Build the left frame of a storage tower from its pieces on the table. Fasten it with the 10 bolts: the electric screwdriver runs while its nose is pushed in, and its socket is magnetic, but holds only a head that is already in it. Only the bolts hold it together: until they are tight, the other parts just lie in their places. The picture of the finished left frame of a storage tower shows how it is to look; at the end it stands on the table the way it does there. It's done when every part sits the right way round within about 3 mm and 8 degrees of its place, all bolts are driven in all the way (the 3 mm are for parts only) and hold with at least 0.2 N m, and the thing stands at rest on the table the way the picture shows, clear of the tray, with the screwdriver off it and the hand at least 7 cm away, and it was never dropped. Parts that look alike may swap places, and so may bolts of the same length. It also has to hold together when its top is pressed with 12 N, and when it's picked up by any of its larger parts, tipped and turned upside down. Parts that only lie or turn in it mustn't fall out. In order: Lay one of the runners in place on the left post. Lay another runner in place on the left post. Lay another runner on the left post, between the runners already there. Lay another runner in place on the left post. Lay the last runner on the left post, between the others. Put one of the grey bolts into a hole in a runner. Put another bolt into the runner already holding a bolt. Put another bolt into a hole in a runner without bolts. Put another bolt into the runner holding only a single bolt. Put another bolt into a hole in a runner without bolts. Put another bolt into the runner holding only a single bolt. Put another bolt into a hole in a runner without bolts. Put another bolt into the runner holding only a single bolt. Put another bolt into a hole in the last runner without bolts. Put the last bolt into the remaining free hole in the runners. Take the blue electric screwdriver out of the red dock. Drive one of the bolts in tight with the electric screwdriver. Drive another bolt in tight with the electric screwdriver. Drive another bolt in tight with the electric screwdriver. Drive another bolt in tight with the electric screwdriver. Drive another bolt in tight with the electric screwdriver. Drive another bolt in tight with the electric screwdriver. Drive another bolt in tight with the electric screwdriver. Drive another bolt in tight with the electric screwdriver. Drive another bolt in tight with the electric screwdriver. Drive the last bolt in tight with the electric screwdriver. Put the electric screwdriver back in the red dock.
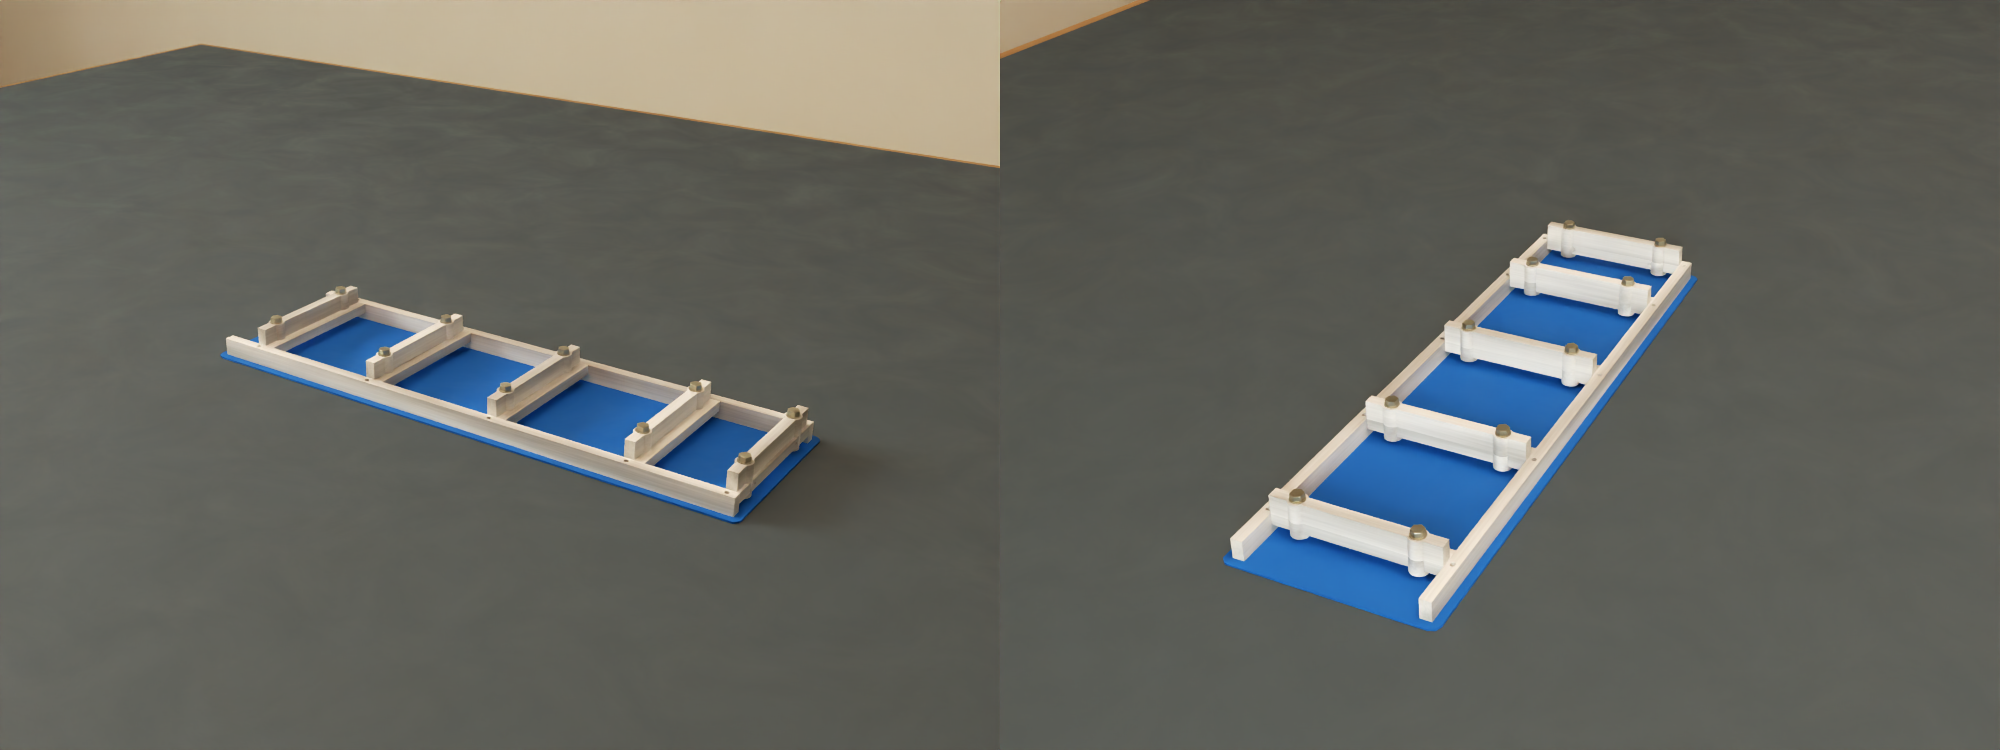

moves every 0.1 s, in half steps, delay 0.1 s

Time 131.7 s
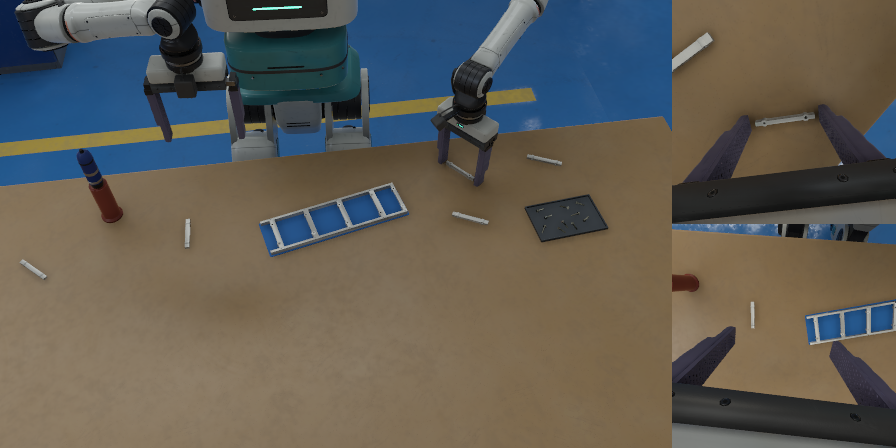C551 R420724484500600501600500501128e354678512 L550790515500600501429500571092e591700573

hold
hold
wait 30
L500498500
L500494502
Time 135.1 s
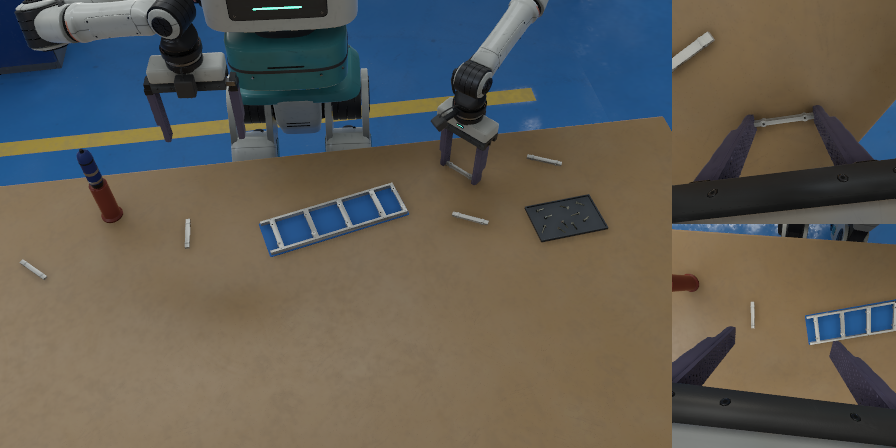C551 R420724484500600501600500501128e354678512 L550790515500600501429500570077e591700573

L500486502
L500476502
L498468500500502500500
L487472494500506500500
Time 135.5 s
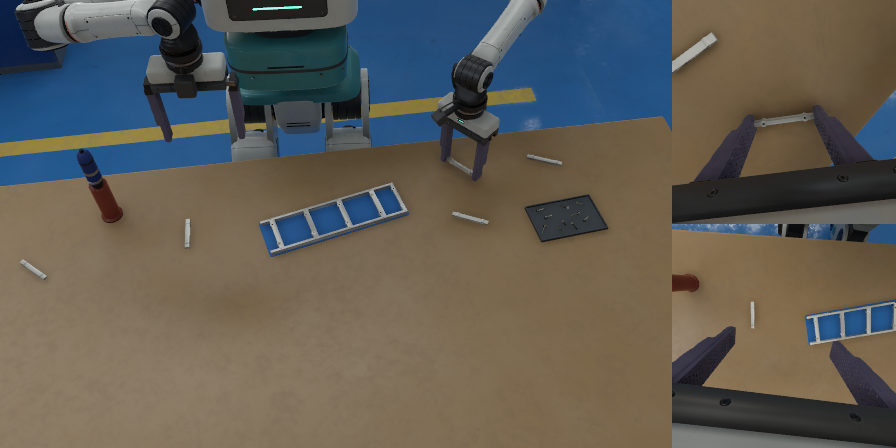C551 R420724484500600501600500501128e354678512 L550785515500600500429500571077e591700575

L472484484500510500500
L449490471502518498500
L430494463502524500500e488480406
L421494456500528502500
